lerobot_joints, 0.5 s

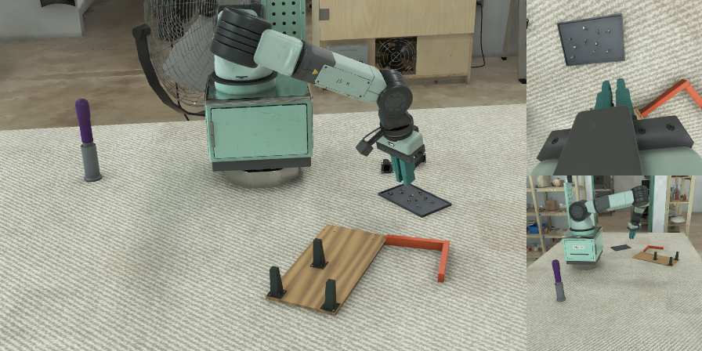R joints 5 76 68 110 -70 52 -34, 295 313 109, -22 20 -95, 79 61 -5, 11. Camera 1819 -7 840, -91 0 -42, 3 100 -4
{"j1.pos": 5.2, "j2.pos": 76.0, "j3.pos": 68.1, "j4.pos": 109.6, "j5.pos": -70.5, "j6.pos": 51.9, "j7.pos": -34.0, "grip.pos": 11}

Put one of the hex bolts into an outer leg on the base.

{"j1.pos": -3.3, "j2.pos": 83.3, "j3.pos": 67.7, "j4.pos": 110.1, "j5.pos": -75.0, "j6.pos": 49.9, "j7.pos": -43.6, "grip.pos": 11}
